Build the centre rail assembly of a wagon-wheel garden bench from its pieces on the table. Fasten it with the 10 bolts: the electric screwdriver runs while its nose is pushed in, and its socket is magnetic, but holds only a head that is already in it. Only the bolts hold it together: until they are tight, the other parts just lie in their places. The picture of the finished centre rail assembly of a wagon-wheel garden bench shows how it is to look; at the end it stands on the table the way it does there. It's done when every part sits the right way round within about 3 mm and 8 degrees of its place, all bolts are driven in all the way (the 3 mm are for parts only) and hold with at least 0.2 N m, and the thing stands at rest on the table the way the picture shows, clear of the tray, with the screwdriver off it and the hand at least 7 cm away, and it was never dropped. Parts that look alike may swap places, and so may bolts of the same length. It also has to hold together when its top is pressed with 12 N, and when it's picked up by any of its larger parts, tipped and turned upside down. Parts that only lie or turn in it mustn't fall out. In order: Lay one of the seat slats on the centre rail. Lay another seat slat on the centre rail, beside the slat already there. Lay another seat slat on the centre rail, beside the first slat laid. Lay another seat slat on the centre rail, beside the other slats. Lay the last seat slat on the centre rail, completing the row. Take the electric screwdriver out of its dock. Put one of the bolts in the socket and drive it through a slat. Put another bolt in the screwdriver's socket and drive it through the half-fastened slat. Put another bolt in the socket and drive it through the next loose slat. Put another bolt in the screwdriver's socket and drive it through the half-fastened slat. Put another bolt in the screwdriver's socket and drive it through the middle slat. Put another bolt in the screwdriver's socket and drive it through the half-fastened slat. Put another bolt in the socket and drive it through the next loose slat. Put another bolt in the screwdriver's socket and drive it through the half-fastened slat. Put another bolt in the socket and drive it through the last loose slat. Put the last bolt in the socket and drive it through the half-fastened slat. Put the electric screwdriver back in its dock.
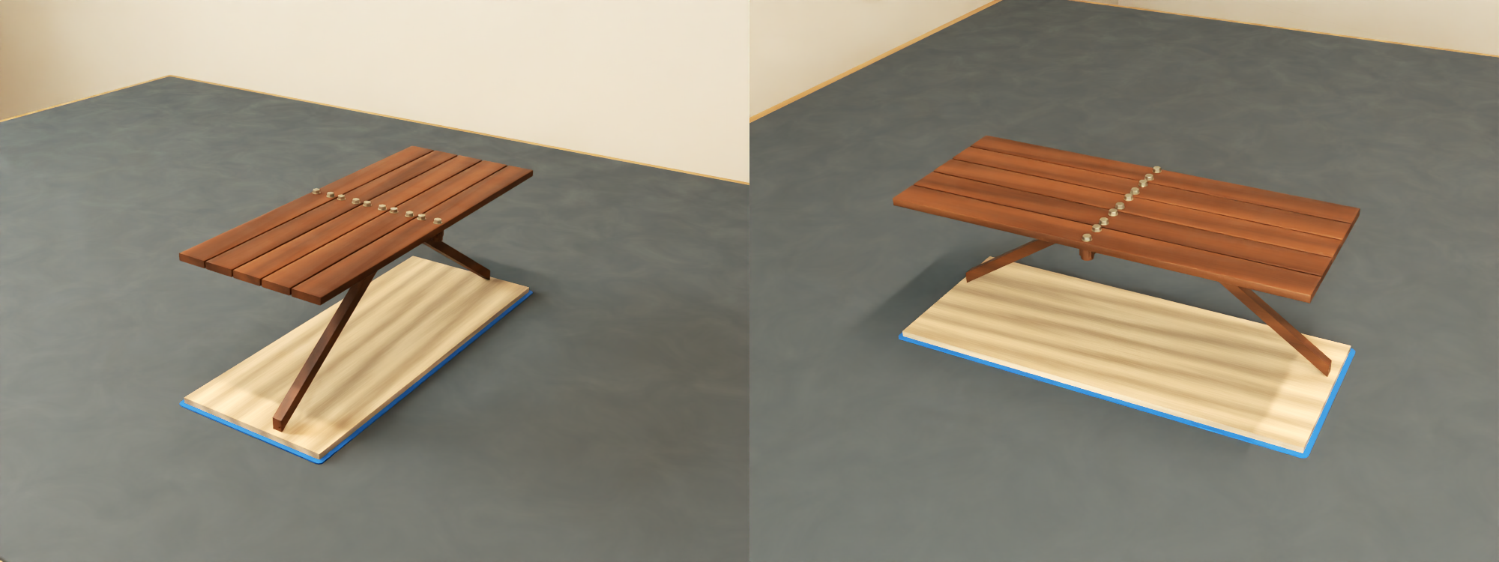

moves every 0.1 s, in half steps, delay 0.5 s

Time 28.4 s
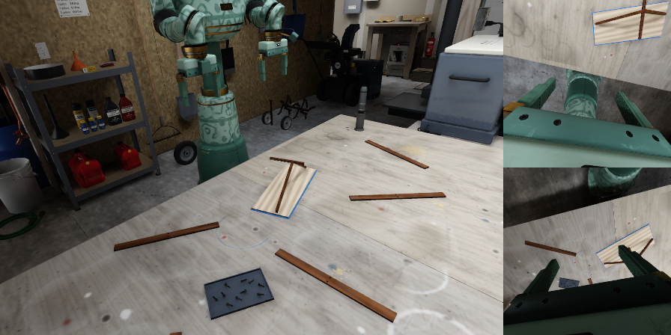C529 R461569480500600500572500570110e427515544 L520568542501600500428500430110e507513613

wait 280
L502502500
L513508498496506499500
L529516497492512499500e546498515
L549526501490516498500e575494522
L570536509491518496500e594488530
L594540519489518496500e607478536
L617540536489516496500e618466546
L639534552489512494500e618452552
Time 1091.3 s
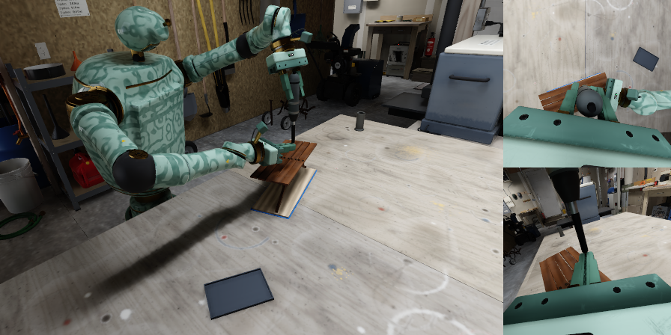C529 R530608469584516552553499415001e436580390 L532568466522591466416500446031e497539551

Le507526493
hold
hold
hold
hold
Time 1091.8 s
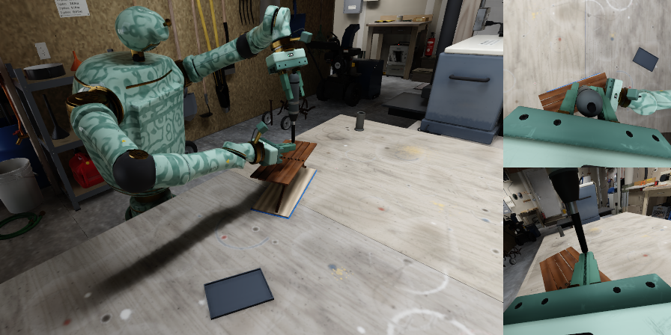C529 R530608469584516552553499415001e436580390 L532567467522591465416500446031e497539551

hold
hold
hold
R498496502
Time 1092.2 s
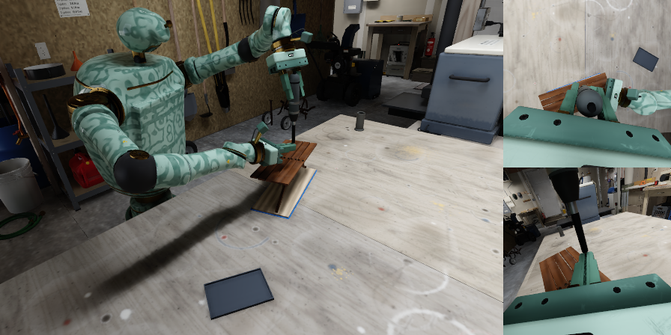C529 R531608469584516552553499415001e436580390 L532567467522591465416500446031e498542551

hold
hold
hold
hold
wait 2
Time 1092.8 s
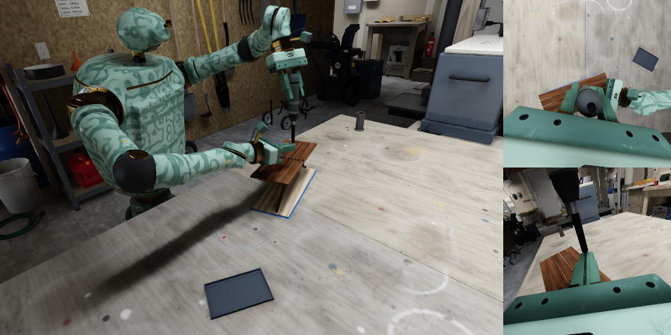C529 R530608469584516552553499415001e436580390 L532567467522591465416500446031e498542550

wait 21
L498502500
L498504500
L498506502
hold
hold
L498504500
R500494500502500498500 L498506500
hold
hold
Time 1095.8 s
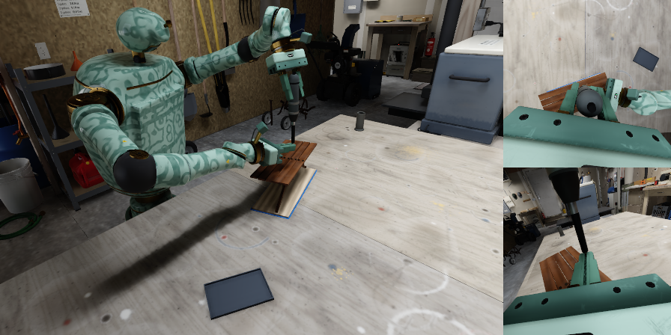C529 R530608469584517552553499415001e436580390 L532568467522591465416500446031e499542551

R498494502 L498506500
hold
hold
hold
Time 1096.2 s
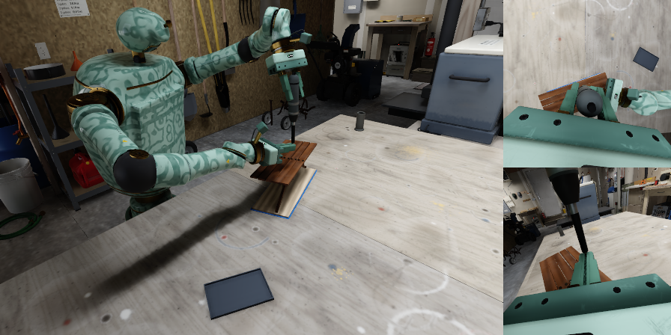C529 R530608469584517552553500415002e436580390 L532568467523591465416500446031e499542551

hold
hold
hold
hold
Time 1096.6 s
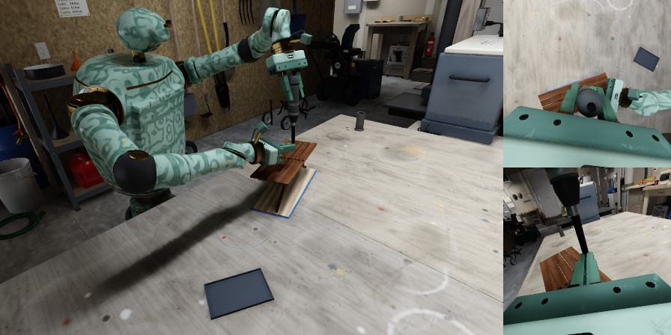C529 R530608469584516552553500415001e436580390 L532569467522591465416500446031e499543551

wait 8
L498500500
R498496500500500498514 L500496500
R498496500500500498511 L498496500
R498498502500500500500 L498498502
R498502502 L497494504
L498492502
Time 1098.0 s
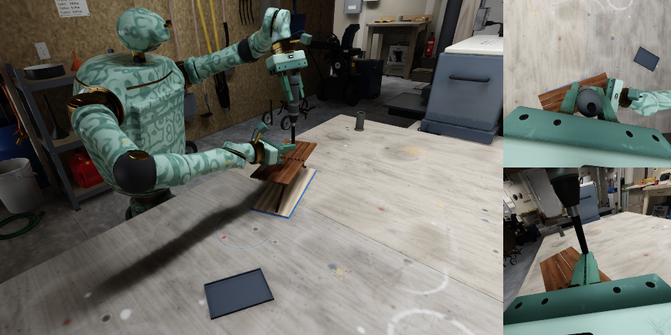C529 R530608469584516552553500415001e436580390 L532569467522591465416500446031e499543551

L498488502
L498482500
L498474502
L498470502
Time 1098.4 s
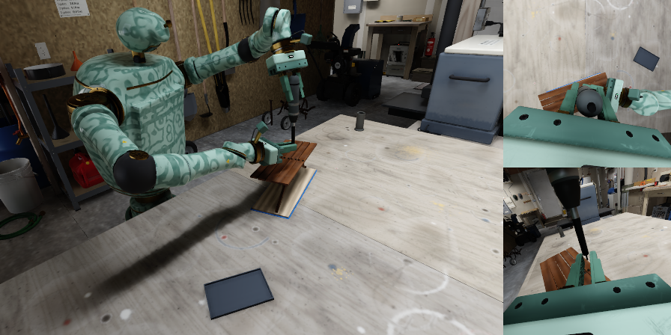C529 R531608469584516552553500415012e436580390 L532569467522591465416500446031e499543551

L498476502
hold
hold
hold
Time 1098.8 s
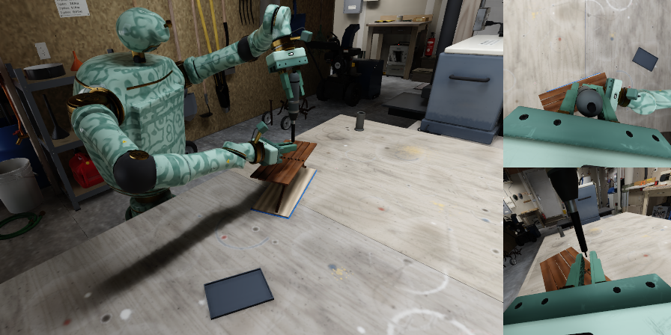C529 R531608469584516552553500415012e436580390 L532566467522591465416500446031e498542550

hold
hold
hold
hold
hold
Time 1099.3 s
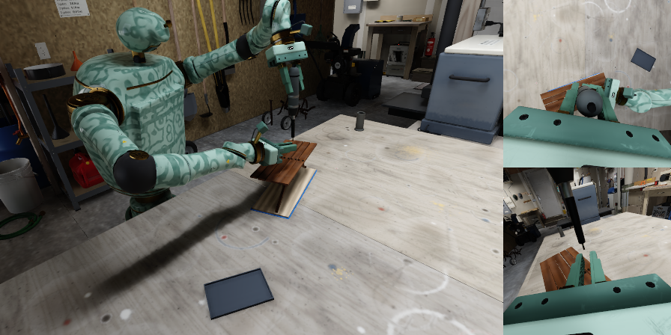C529 R530608469584516552553500415012e436580390 L532563467522591465416500446031e497539549

hold
hold
hold
hold
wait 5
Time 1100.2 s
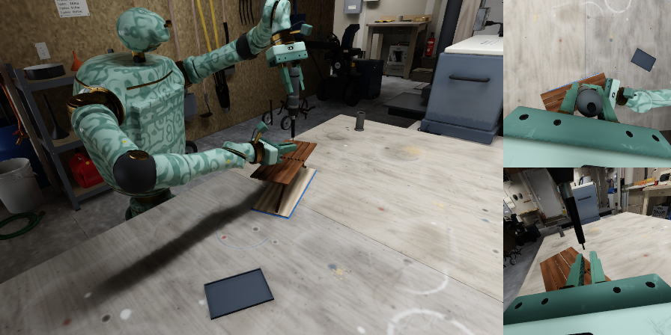C529 R530608469584516552553500415012e436580390 L532563467522591465416500446031e497539549

hold
hold
hold
hold
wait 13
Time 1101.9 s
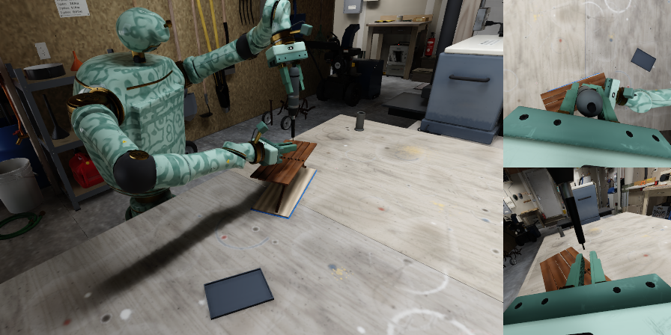C529 R530608469584516552553500415012e436580390 L532563467522591465416500446031e497539549

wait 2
R498498500500500500503
R492498497497500504500 L495500505
R481500492492500511493 L488506512
R463504491486500522500 L475512524
R445508488477498534500 L463516536
R433512498474498542500 L455520547
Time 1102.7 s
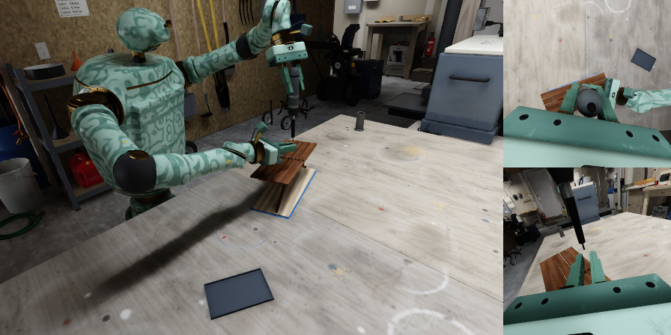C529 R530608469584516552553500415012e436580390 L532563467522591465416500446031e497539549

R428516513471500548494 L454524552
R438520519472502544500 L454528551
R452522520475502534500 L457528547
R468526519483500523500 L463528534
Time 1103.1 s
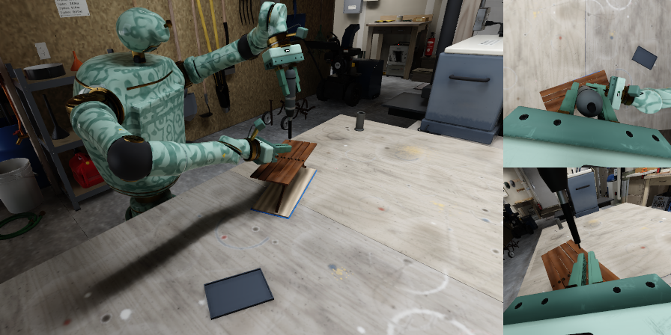C529 R525609468581529551553500415006e436571389 L528565470523591465416500446031e498540553

R483528517489500514500 L472530521e504522525
R494528513495500507500 L484530509
R501526508 L491528502
R501518504500500502500 L494516501
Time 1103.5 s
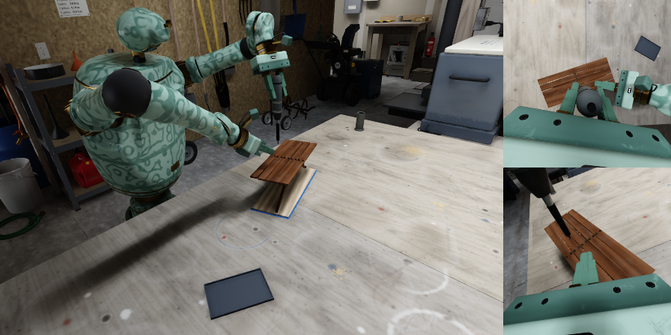C529 R512612470567561542553500415000e439539397 L519571481523591465416500446031e500542567

L496506501
hold
hold
hold
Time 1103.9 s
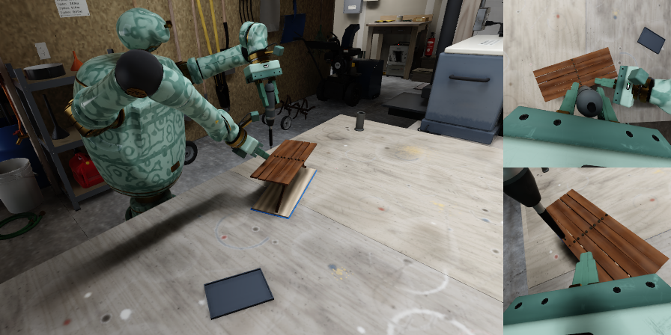C529 R509618473561569538553499415000e444532407 L514578485522591465416500446031e500547573

hold
hold
hold
hold
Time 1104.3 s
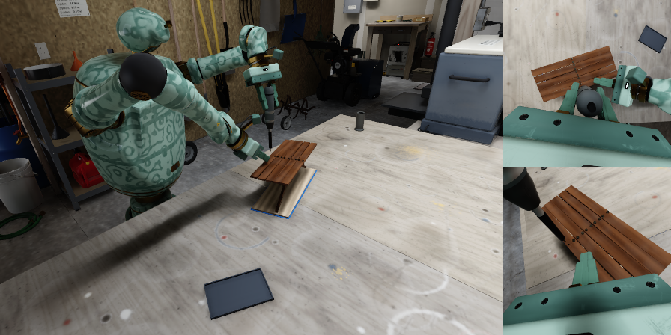C529 R509620473561570538553500415000e445534407 L514580485522591465416500446031e501548573

hold
hold
hold
hold
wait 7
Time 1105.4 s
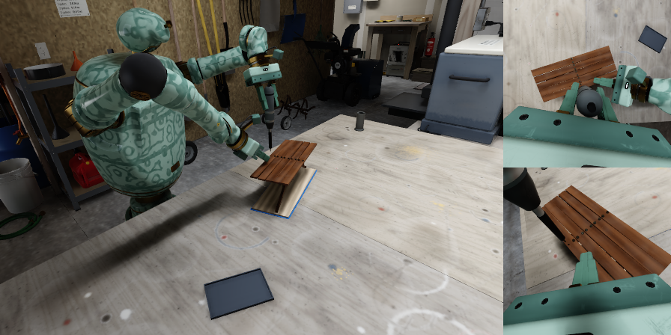C529 R509620473561570538553500415000e445534407 L514580485522591465416500446031e501548573

hold
hold
hold
hold
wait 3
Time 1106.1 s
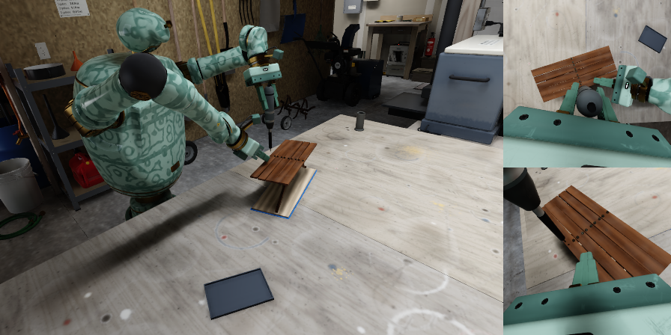C529 R509620473561570538553500415000e445534407 L514580485522591465416500446031e501548573

hold
hold
hold
hold
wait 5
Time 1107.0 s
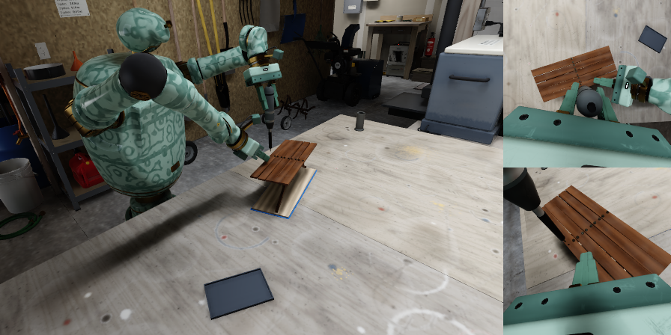C529 R509620473561570538553500415000e445534407 L514580485522591465416500446031e501548573

hold
hold
hold
hold
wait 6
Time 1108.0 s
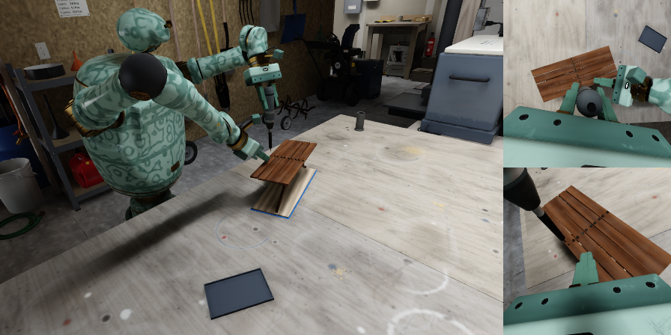C529 R509620473561570538553500415000e445534407 L514580485522591465416500446031e501548573

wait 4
L498498500
L500506500
L500512502
L500514502
L498512502
L498510502
